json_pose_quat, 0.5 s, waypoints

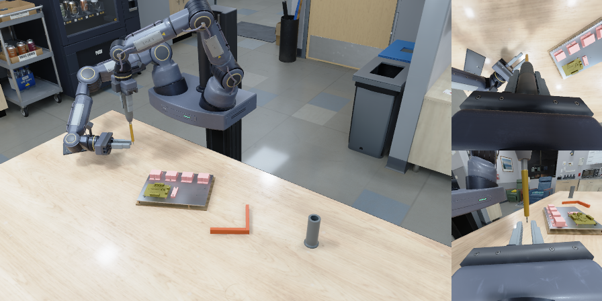R 469 -12 97, -57 82 -3, 82 57 3, 17. L 459 11 271, 1 -2 -100, 18 98 -2, 31. Base. Camera 1390 1195 1007, -67 -51 -54, -60 80 -2
{"right": {"position": [0.469, -0.012, 0.097], "rotation": [0.611, -0.323, -0.643, -0.331], "gripper": 0.017}, "left": {"position": [0.459, 0.011, 0.271], "rotation": [0.008, 0.091, 0.996, -0.009], "gripper": 0.031}, "base": [0.000, 0.000, 0.000]}

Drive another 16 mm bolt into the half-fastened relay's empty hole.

{"right": {"position": [0.491, -0.091, 0.089], "rotation": [0.409, -0.215, -0.823, -0.329], "gripper": 0.014}, "left": {"position": [0.457, 0.050, 0.285], "gripper": 0.000}}
